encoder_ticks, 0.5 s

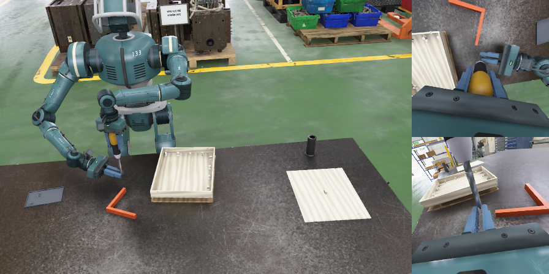R joints 28 39 -57 87 -52 32 -91, 466 -43 63, 28 92 -27, 96 -29 0, 10. L joints 85 7 -83 81 -97 95 48, 470 -32 215, 2 -1 -100, -41 -91 0, 36. Torso joints 407. Base. Camera 1708 281 1035, -84 4 -55, 7 100 -4
2365,2487,1402,3041,1452,2412,1013,10,3015,2133,1103,2969,947,3124,2598,36,407,0,0,2048

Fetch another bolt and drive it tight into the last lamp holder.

2362,2537,1405,3073,1460,2422,1040,10,3029,2159,1115,3002,962,3141,2605,0,407,0,0,2048
